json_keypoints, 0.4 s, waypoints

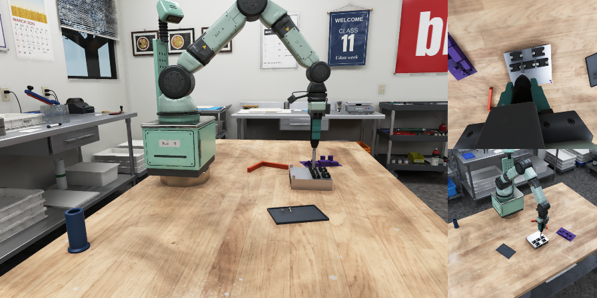R 492 47 179, 0 0 -100, 5 -100 0, 33. Camera 391 -1065 372, -21 95 -22, 98 21 -2
{"arm": {"points": [491.6, 47.2, 298.9, 490.7, 73.9, 178.9, 493.3, 20.8, 178.8]}}

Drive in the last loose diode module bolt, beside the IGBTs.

{"arm": {"points": [491.4, 49.1, 294.4, 491.3, 59.2, 174.4, 492.2, 39.2, 174.4]}}
